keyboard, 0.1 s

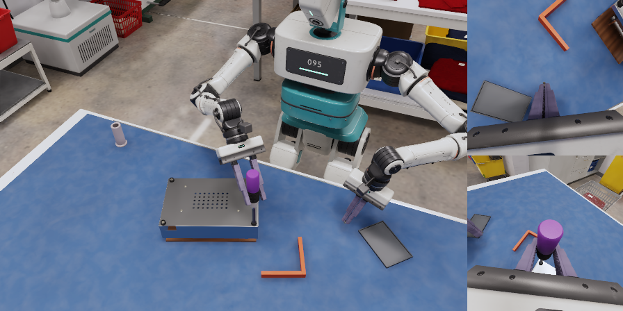R 18 884 729, 26 70 -67, -93 0 -36, 36. L 305 1029 758, -28 96 -1, -78 -22 58, 2. Base. Camera 1111, -3 70 72, 100 5 0

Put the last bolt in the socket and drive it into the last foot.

R> f1 x35 L> a23 r8 w2 k2 e4 j4 x2
